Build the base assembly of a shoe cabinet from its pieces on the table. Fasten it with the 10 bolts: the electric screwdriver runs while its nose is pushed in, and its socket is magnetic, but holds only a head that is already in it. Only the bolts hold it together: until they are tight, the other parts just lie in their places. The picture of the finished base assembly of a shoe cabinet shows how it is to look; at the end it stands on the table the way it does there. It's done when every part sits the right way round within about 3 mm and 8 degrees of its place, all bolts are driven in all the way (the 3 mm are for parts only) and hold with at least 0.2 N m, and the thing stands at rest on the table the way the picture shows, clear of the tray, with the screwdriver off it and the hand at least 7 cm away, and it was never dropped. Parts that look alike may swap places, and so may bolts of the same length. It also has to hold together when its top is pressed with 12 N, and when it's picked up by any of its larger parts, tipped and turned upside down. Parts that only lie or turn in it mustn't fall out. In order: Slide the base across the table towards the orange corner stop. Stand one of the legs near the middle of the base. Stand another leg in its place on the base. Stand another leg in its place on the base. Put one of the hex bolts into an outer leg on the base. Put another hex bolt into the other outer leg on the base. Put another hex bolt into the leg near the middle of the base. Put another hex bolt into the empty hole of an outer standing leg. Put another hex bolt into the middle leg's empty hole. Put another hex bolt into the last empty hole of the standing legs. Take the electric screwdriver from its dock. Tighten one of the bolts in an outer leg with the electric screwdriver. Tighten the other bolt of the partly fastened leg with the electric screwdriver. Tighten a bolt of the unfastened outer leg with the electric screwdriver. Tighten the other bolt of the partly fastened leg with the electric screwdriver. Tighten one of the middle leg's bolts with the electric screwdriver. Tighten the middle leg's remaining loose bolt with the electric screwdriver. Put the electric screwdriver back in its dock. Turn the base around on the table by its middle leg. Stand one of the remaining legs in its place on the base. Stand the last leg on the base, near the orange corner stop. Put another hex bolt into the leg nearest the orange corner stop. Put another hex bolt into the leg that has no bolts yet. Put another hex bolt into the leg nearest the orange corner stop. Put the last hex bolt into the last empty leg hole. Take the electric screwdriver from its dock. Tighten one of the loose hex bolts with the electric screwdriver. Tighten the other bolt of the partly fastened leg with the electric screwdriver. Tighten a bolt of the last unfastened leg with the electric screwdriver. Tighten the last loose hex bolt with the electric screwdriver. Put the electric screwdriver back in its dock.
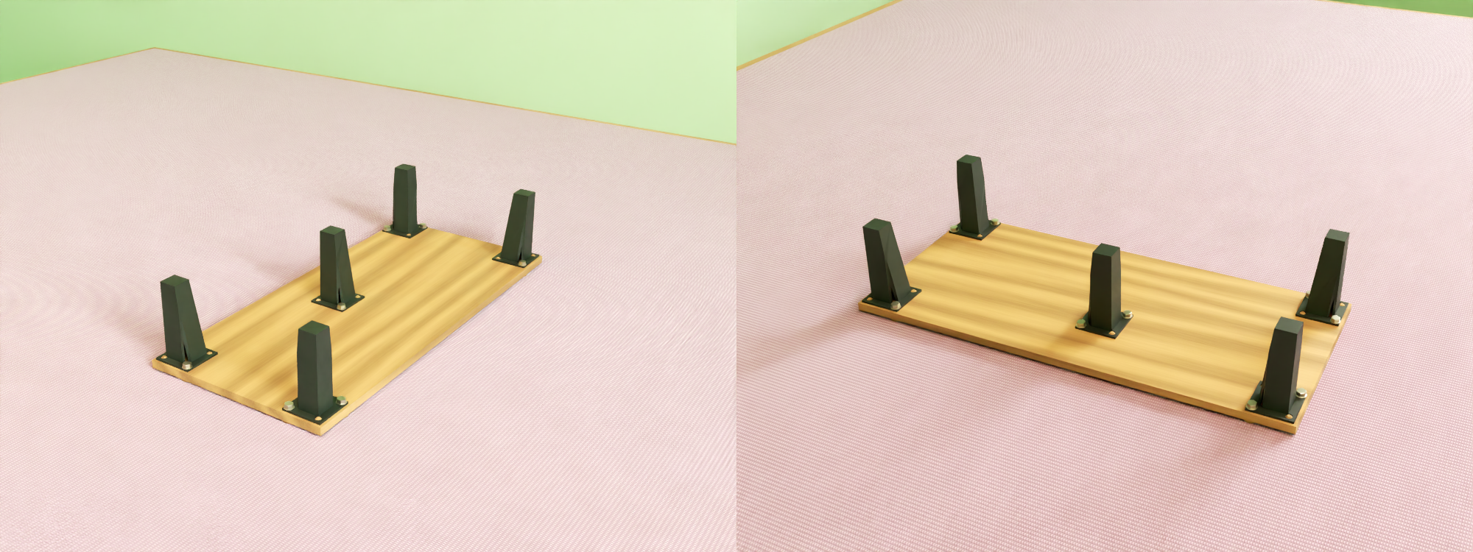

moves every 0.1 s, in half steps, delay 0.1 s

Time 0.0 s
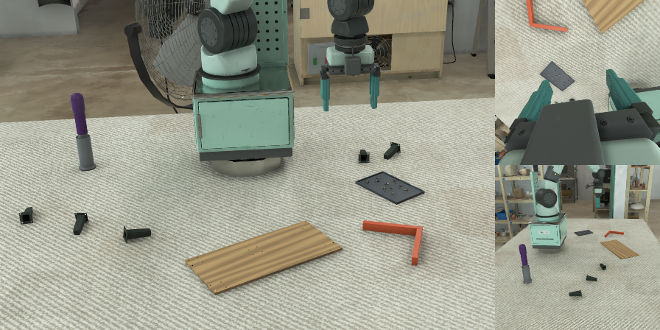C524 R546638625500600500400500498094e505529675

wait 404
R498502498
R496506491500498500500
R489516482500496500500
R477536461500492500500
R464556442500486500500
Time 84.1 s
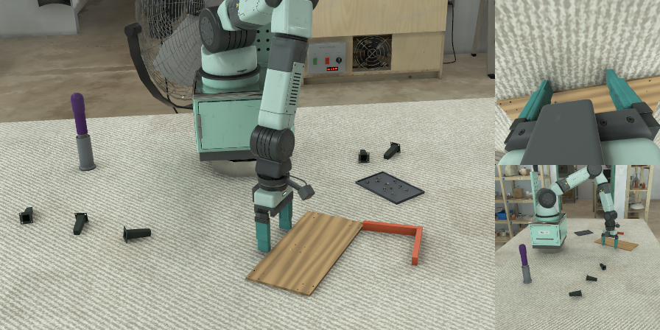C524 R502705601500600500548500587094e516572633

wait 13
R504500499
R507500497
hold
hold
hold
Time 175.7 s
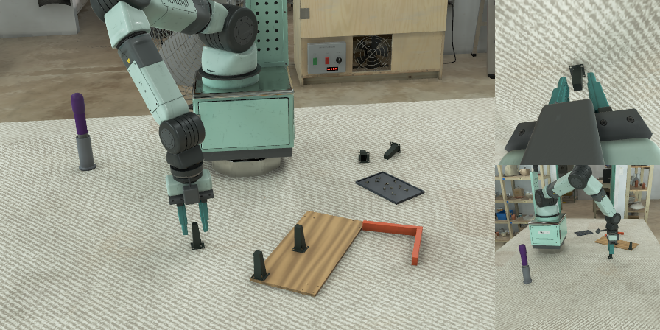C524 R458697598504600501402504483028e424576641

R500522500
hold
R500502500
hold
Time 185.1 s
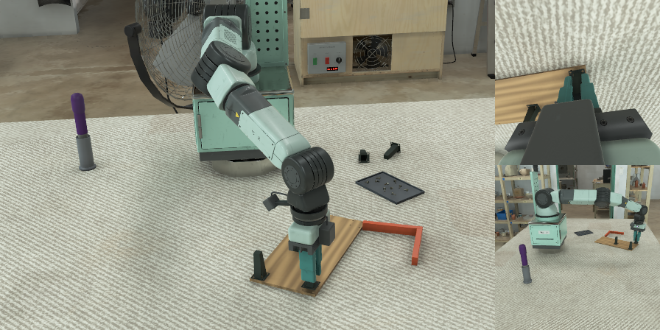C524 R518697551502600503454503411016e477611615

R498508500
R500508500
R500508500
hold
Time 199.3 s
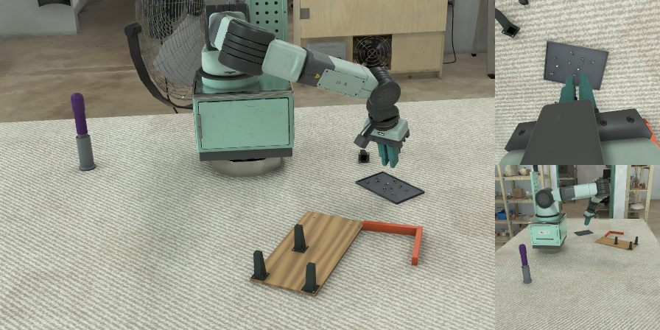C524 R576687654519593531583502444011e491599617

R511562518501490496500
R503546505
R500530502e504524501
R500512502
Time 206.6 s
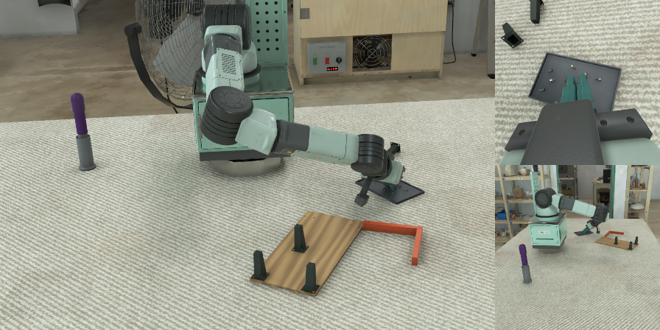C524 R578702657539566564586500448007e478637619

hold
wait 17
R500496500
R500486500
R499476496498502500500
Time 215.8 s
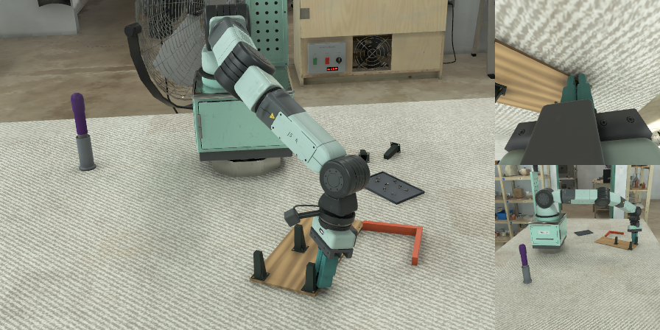C524 R523703553481598494532500405007e489612616

hold
R500500500
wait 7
R500500500500500500504
hold
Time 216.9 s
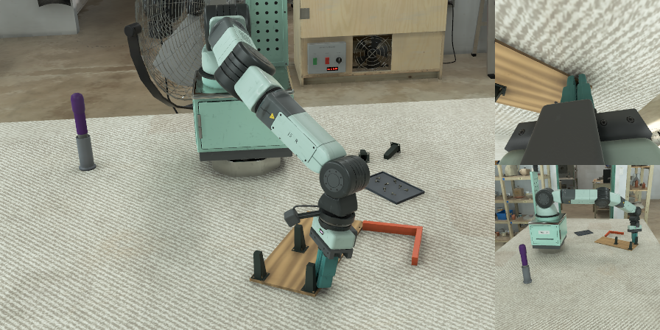C524 R523703553481598494531500405007e489612616

hold
hold
hold
hold
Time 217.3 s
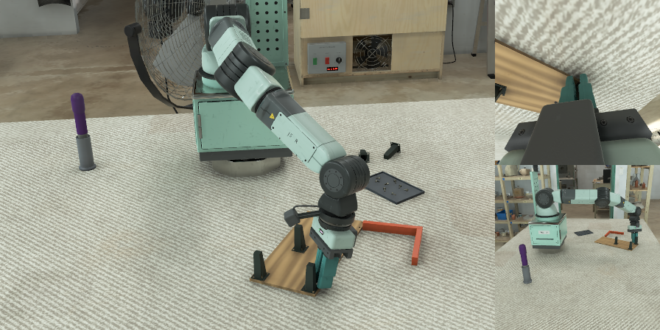C524 R523703553481598494531500405011e489612616

hold
hold
hold
hold
hold
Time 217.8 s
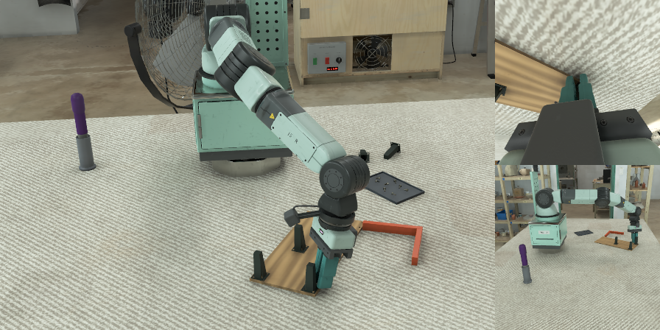C524 R523703553481598494531500405011e489612616

hold
hold
hold
hold
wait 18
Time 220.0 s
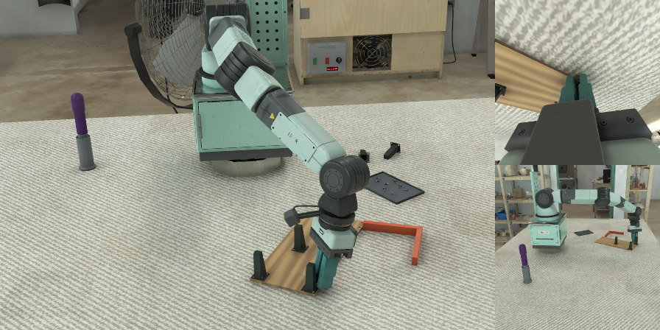C524 R523703553481598494531500405011e489612616

hold
hold
hold
hold
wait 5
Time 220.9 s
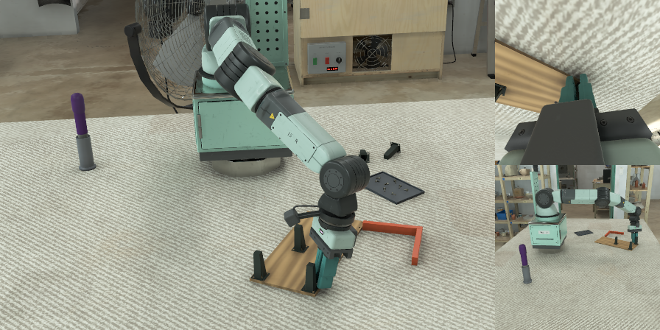C524 R523703553481598494531500405011e489612616

hold
hold
hold
hold
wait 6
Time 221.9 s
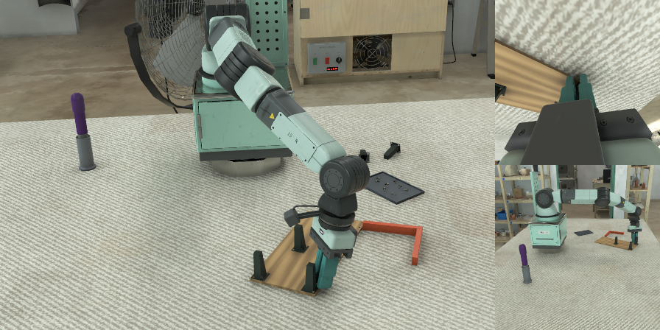C524 R523703553481598494531500405011e489612616

hold
hold
hold
hold
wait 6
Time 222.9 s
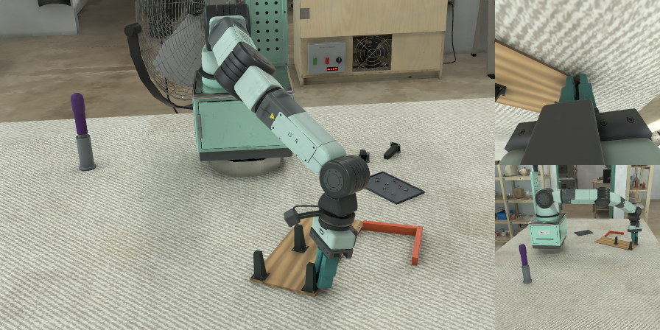C524 R523703553481598494531500405011e489612616

hold
hold
hold
hold
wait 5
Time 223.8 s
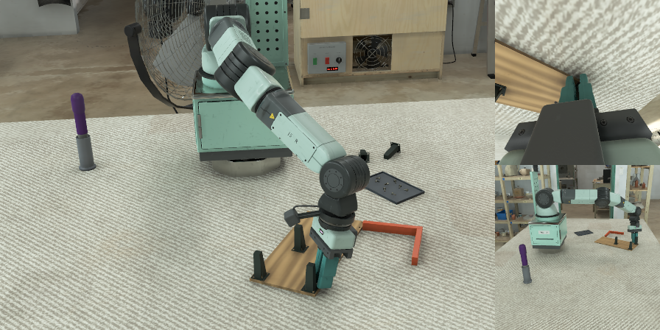C524 R523703553481598494531500405011e489612616

hold
hold
hold
hold
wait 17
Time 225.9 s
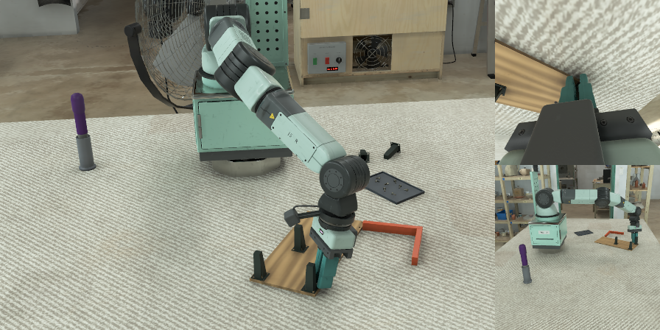C524 R523703553481598494531500405011e489612616

hold
R502496500
R506488501
R511474504
R522456512500502498500
R530448522501504492500
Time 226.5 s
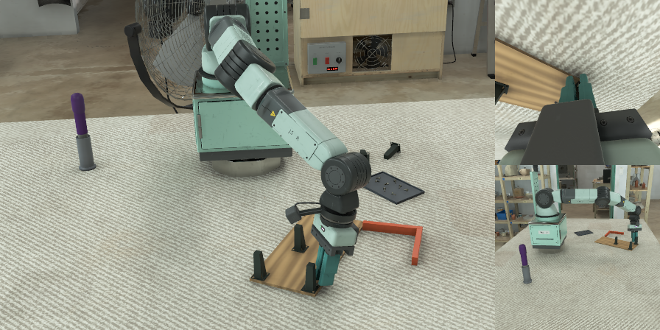C524 R524701554481598494531500405011e490610616

R538462538505508483500
R539484552509512473500
R540496560512516470500
R539498564515518466500e439492499
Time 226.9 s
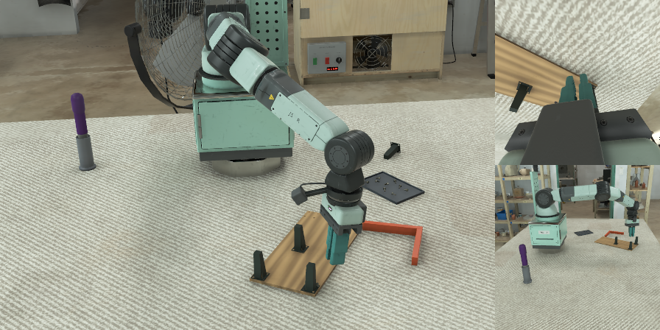C524 R532694561491600498527500404011e485602616

R540500567515518464500
R540502567517518465500
R542498567516520466500
R542498569518522467500
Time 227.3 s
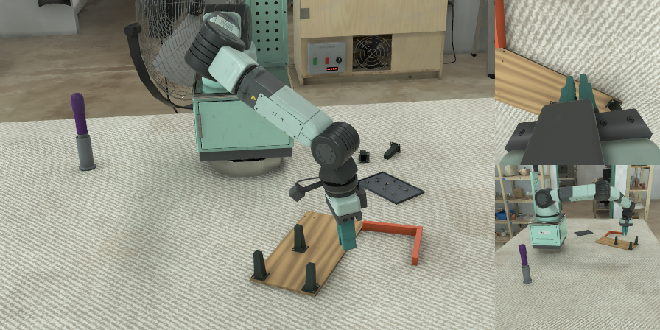C524 R540693574515599507515505401011e473600616

R544498569518522469500e450518505
R545500574518522471500
R548500580517524473500
R551498587517526475500
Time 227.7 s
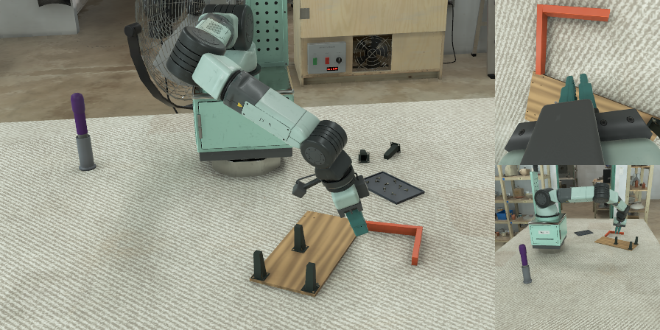C524 R549693588538591514501515401011e463603617

R555498596514528478500e489488502
R556498600511530484500
R556500602508530491500
R551502599502526498500
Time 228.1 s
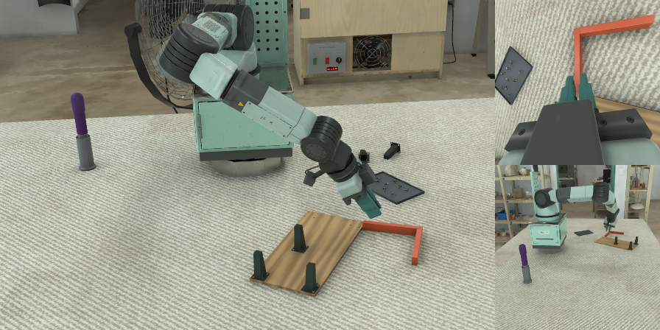C524 R560693607554583514484526405011e462599617

R539502583499520506500
R533498565497518507500e706370573
R527498552494516509500
R528500556490516512500e663436598
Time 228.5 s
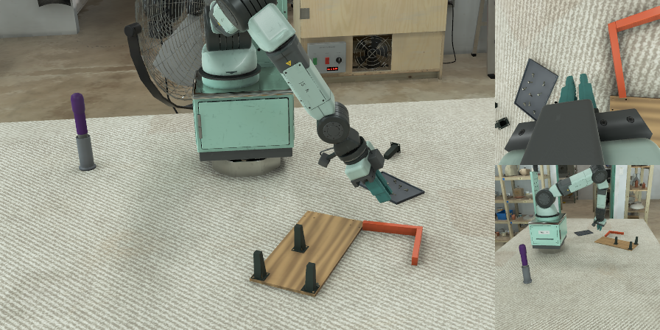C524 R568693624553585505469525408011e496573625

R531502563486516518500e650452610
R534502569484518521500
R534504569483516523500
R533508565484514521500
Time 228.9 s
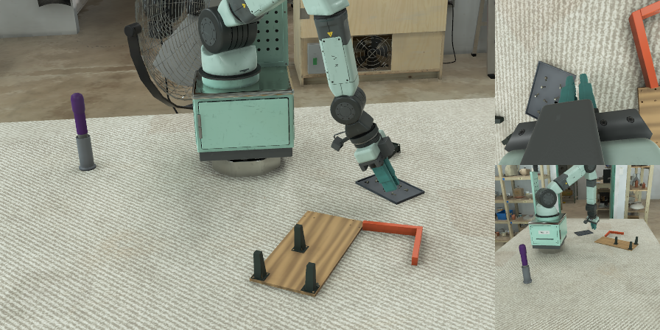C524 R574693637543590491456513411011e528562647

R522522547489508516500
R510532524494504509500
R501532506497502504500
R502520502
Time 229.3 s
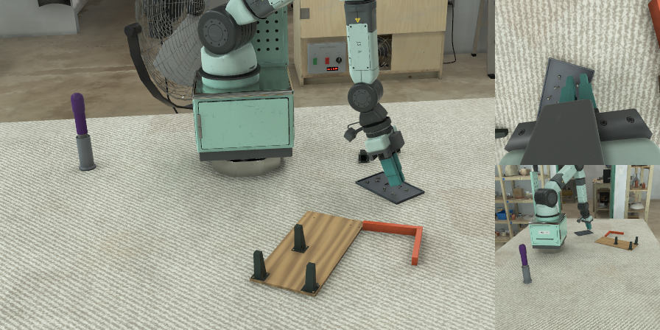C524 R579697646532593481449501414011e547563668

hold
hold
hold
hold
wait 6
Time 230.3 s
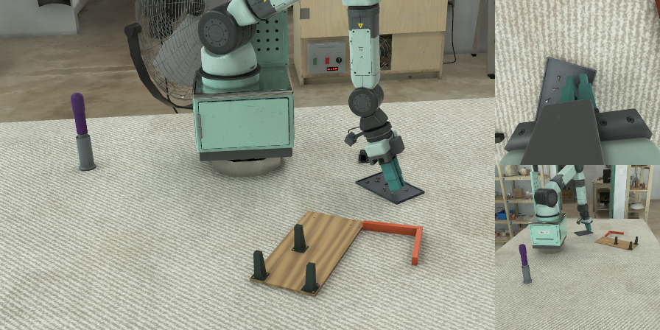C524 R579699646532593481449500414011e548565669

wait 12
R500502500498500498500
R500502500494498489500e503508494
R498504502488498479500
R497504504486498475500
R497504506485498473500
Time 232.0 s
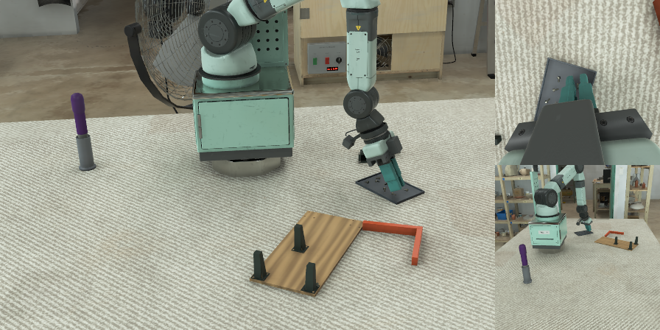C524 R579700646539589477449500414011e549566669

R498502502485498473500
R498504502486496475500
R500504502486496475500
R499504504486498475500
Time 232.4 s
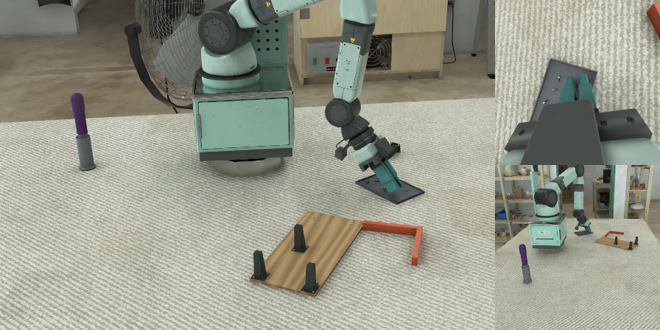C524 R578700647555578469451500413011e553573668

R497504506486498475500
R497504504488498479500
R498508502
R500510500497500495500
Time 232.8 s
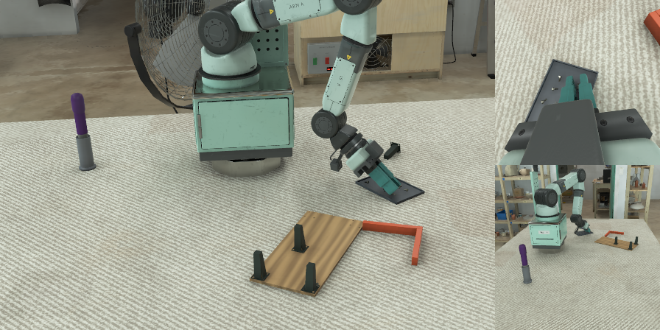C524 R578701647567565463453499412011e556583666

R500510500
R500508500
R500500500
hold
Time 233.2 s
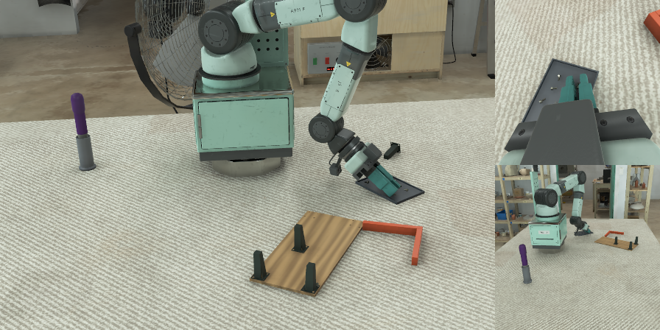C524 R578702647569562462453499412011e557587665

hold
hold
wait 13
R502500498500500500497
hold
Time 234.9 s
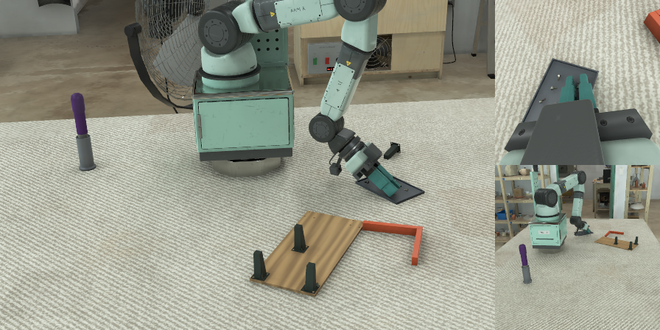C524 R578702647568563463453499412011e557586665

hold
hold
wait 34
R498496500
R500486500
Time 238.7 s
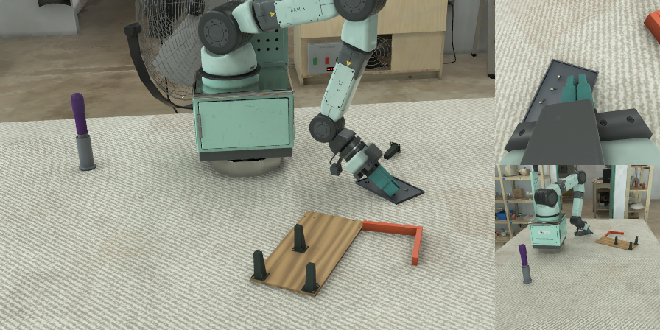C524 R578702647568563463453499412007e557586665

R499476496
R496468491502502502500
R482472476505506507500
R464484453508514514500
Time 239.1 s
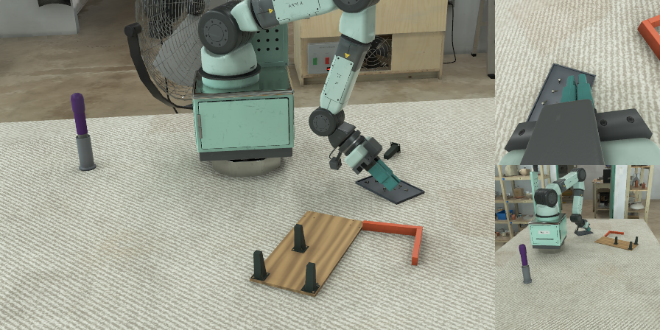C524 R577697646567564462452499412007e555581665

R448496431510520520500
R439496415512522525500
R434496408513524527500
R433496410516524525500
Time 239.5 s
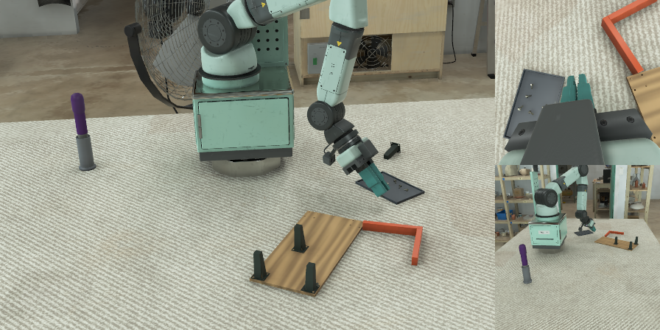C524 R566696631552575459440498420007e547572660

R433496412518524524500
R429494411520524524500
R429494413520524522500
R428492415520524522500
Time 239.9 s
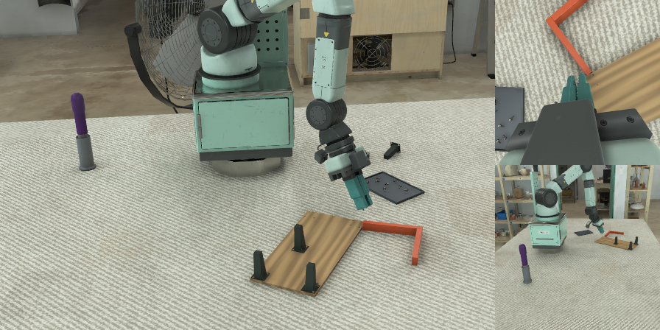C524 R552695614531588463428497431007e535564652

R430494420521522520500
R430494418521520518500
R428496415521520516500
R428494415522520514500
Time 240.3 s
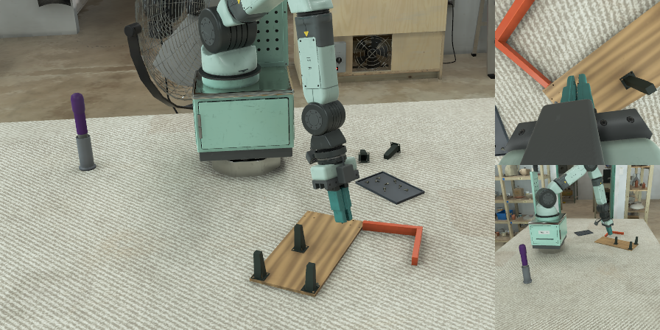C524 R538694597515595473419496442007e519562641

R428494417522518512500
R427494421522516512500
R427494423522516510500
R427496421522518510500
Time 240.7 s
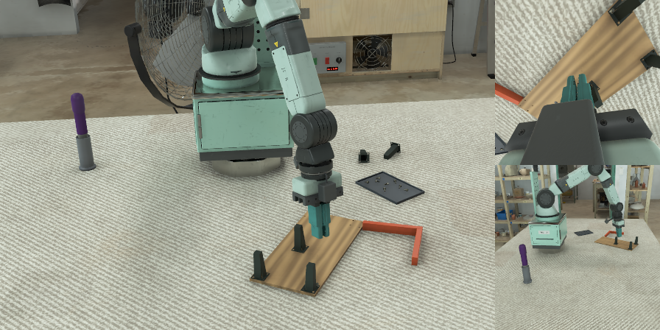C524 R524692580503599488412497452007e501566630

R429496424523516508500
R425494421523516508500
R425492425521514506500
R426494429519514506500
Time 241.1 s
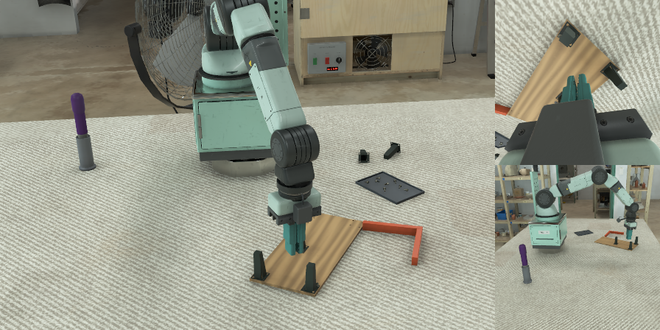C524 R509691564497600504408499462007e489578622

R432502440517512505500
R449518466512508502500
R469534490506504501500
R485544505502502502500
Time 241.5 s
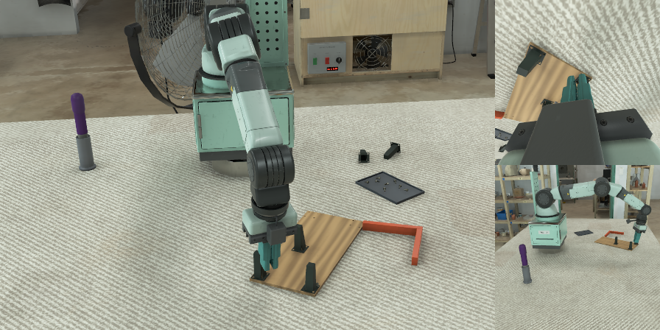C524 R497693555496599515405501468007e484596616

R492544511
R496532511
R499516506
hold
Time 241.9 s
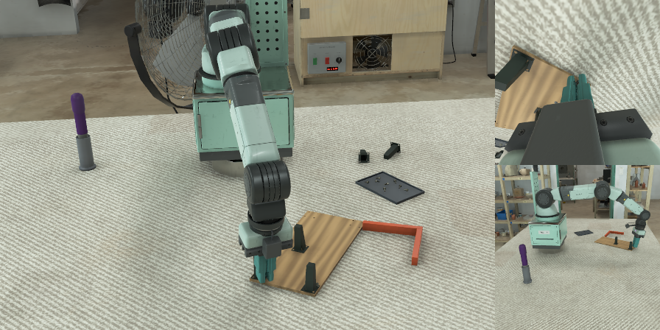C524 R495700556495599516405500469007e484600616

hold
R500500500
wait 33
R500502502
R499504504
R499506506
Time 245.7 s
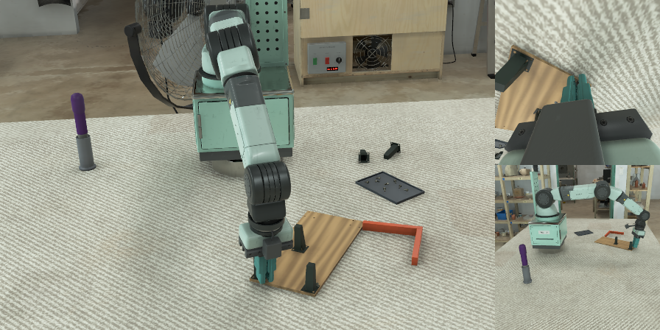C524 R495701557495599515405500469007e484600616

R497504506
R497504504
R500504502
R500504500
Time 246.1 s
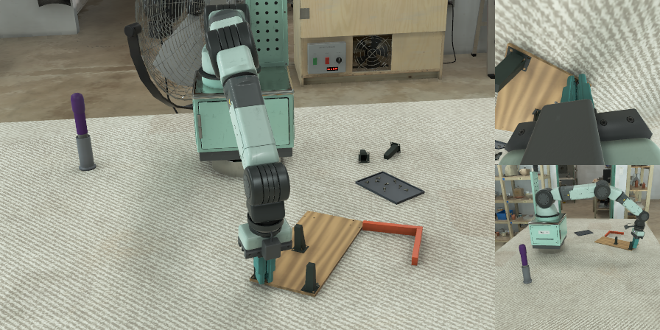C524 R495702558495599515405500469007e483600616

R500504500
R500504500
R500506500
hold
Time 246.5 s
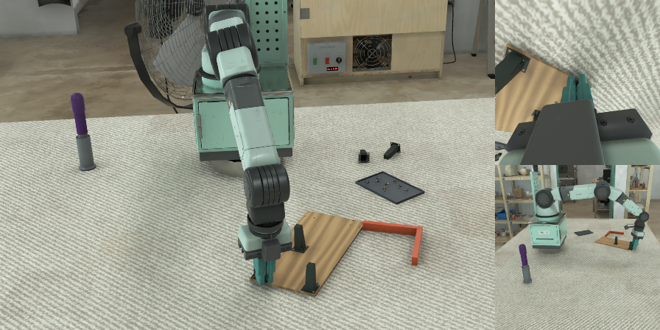C524 R495703558495599515405500469007e483600616

R500506502
hold
hold
R500500500
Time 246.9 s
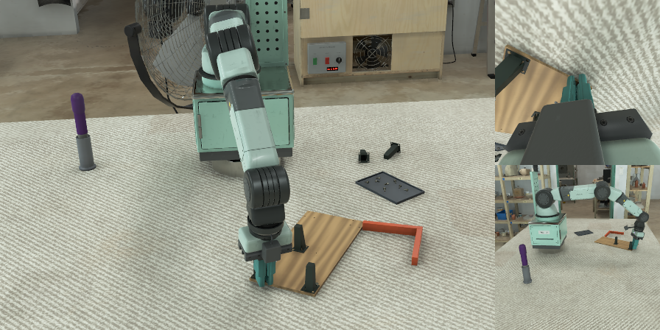C524 R495703558495599515405500469007e484601616

hold
hold
hold
hold
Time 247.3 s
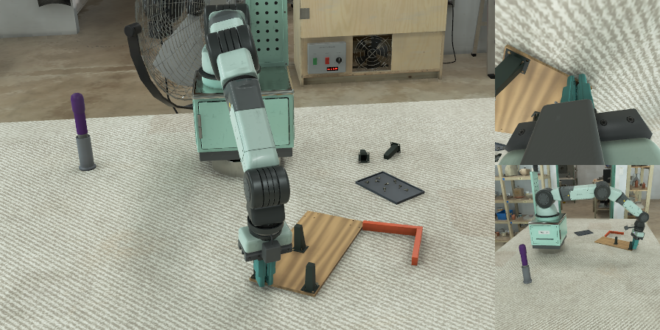C524 R495703558495599515405500469007e484601616

hold
hold
hold
R500500502500500500504
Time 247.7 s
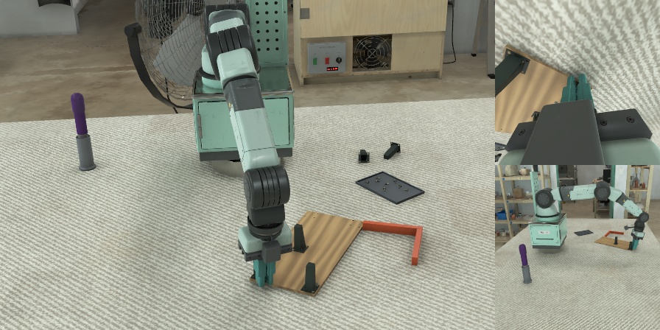C524 R495703558495599515405500469007e484601616

hold
hold
hold
hold
